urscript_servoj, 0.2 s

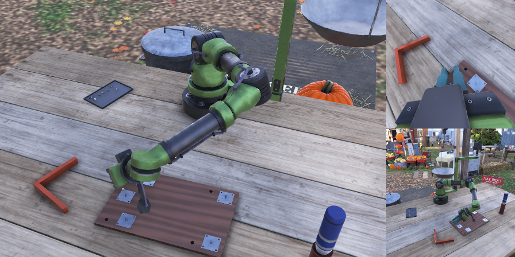R joints -44 79 -75 82 1 96 69, 417 -88 811, -39 -60 -70, -83 55 0, 17. Camera 966 331 1502, -72 -29 -64, -36 93 -1
servoj([-0.7669, 1.3815, -1.3096, 1.4256, 0.0211, 1.6784, 1.2124])
rq_move(210)

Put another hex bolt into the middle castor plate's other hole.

servoj([-0.8109, 1.1889, -1.3108, 1.7470, 0.2453, 1.3606, 1.0907])
rq_move(199)
